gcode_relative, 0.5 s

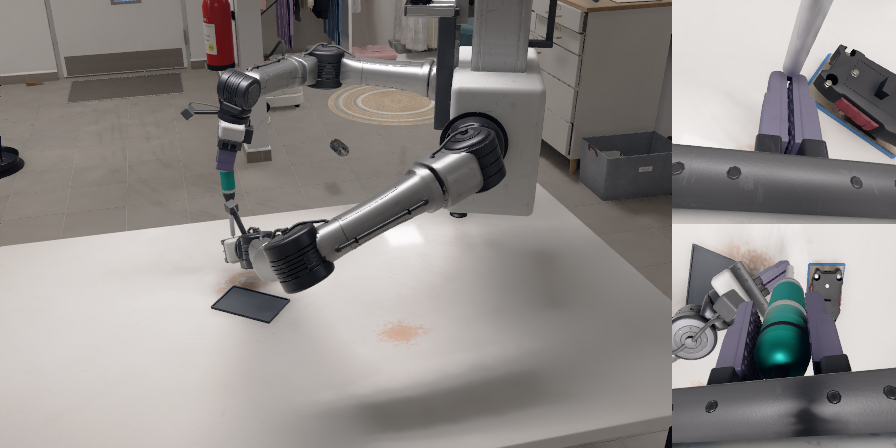R 586 45 274, 25 7 -97, 29 -96 0, 32. L 574 57 65, 54 -74 -39, -81 -59 0, 2. Base. Camera 62 1578 948, 16 -87 -46, -99 -17 -2

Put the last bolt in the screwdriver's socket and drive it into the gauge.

T1 G91 G1 X-1.0 Y0.1 Z-0.5 A0.1 B0.1 C-2.2 S0.0
T2 G91 G1 X0.0 Y0.0 Z0.0 A0.0 B0.0 C0.0 S0.0
